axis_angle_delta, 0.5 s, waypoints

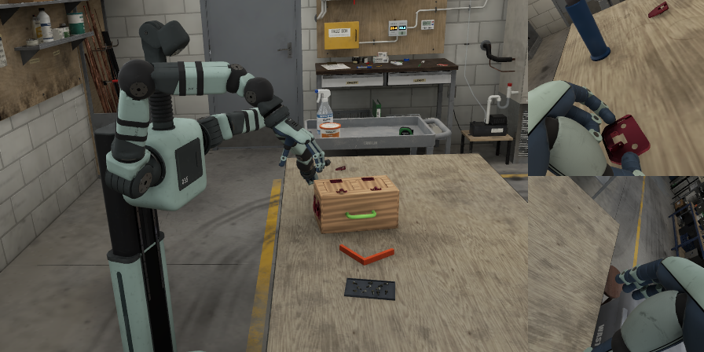R 530 -140 473, 0 0 -100, 100 0 0, 81, tips 13 -10 103, 18 89 104, 3 89 105, -11 90 102. L 293 766 45, 35 27 -90, 59 -81 -1, 23, tips 14 -15 91, 13 -63 92, 5 -38 53, -9 -36 47. Base. Camera 926 -1287 892, -37 86 -34, 92 38 -5

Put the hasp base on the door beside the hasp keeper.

right position: 0.0 0.0 0.0; thumb: 0.0 0.0 0.0
left position: 10.0 -2.0 8.0; rotation: 0.00 0.00 -1.00 33.0; gripper: 0.7; thumb: 0.0 -0.7 -0.1; index: 0.1 0.6 -0.2; middle: 0.0 0.0 0.0; ring: 0.0 0.0 0.0
base: 0.0 0.0 0.0
